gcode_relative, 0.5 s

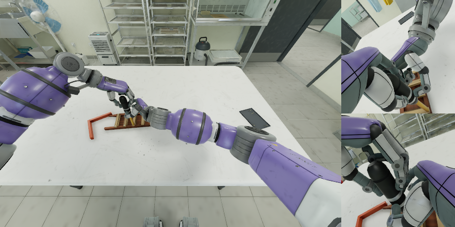R 523 211 898, 2 87 -49, 100 -2 1, 14, tips 19 26 107, 19 67 106, 6 45 62, -10 43 56. L 524 202 943, 1 -5 -100, -33 94 -5, 22, tips 14 -24 124, 23 -62 125, 7 -61 125, -10 -43 56. Base. Head 0 50. Camera 163 0 1308, 64 0 -77, 0 -100 0

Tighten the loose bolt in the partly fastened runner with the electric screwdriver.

T1 G91 G1 X0.2 Y0.4 Z3.7 A0.0 B0.0 C0.0 S0.0
T2 G91 G1 X-0.7 Y-0.6 Z4.9 A0.0 B0.0 C0.0 S6.8
T2 M100 (thumb) 1.4 -0.7 -0.9
